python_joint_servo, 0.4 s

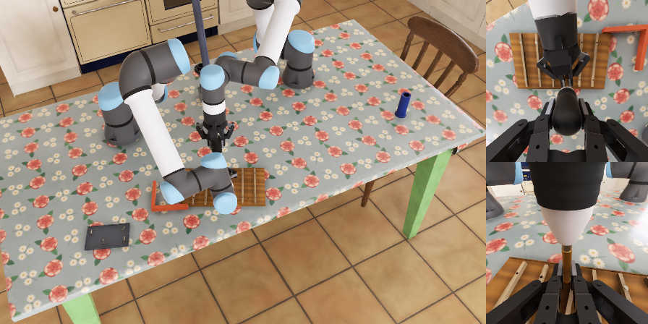R joints 6 41 86 64 69 10, 465 -154 812, -87 26 -41, 29 96 0, 9. L joints 44 28 79 109 91 20, 458 -152 952, 4 -2 -100, -42 -91 0, 35. Camera 1603 -565 2151, -62 28 -73, 42 91 -1
right.servo_j([0.111, 0.724, 1.508, 1.111, 1.206, 0.171])
right.gripper.move(0.009)
left.servo_j([0.774, 0.486, 1.374, 1.905, 1.586, 0.343])
left.gripper.move(0.035)

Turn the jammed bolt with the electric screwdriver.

right.servo_j([0.112, 0.720, 1.506, 1.105, 1.205, 0.172])
right.gripper.move(0.021)
left.servo_j([0.774, 0.486, 1.373, 1.902, 1.586, 0.343])
left.gripper.move(0.025)
